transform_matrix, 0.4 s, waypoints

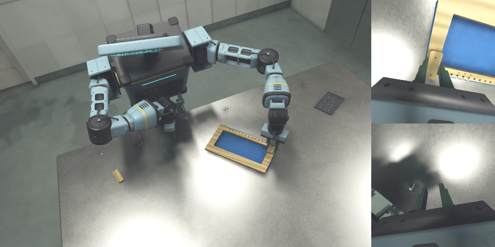R 328 -18 67, 1 0 -100, 94 -34 1, 30. L 570 400 37, 0 0 -100, -77 -64 0, 27. Base. Camera 1262 -136 1197, -65 13 -75, 33 94 -12
right matrix: 0.341 0.940 0.008 0.328 0.940 -0.341 -0.002 -0.018 0.001 0.008 -1.000 0.067; gripper: 0.030
left matrix: 0.641 -0.768 -0.002 0.570 -0.768 -0.641 0.004 0.400 -0.004 -0.001 -1.000 0.037; gripper: 0.027
base: 0.000 0.000 0.000

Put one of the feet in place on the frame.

right matrix: 0.341 0.940 0.008 0.328 0.940 -0.341 -0.002 -0.018 0.001 0.009 -1.000 0.067
left matrix: 0.640 -0.768 -0.002 0.571 -0.768 -0.640 0.003 0.400 -0.004 -0.001 -1.000 0.032; gripper: 0.000
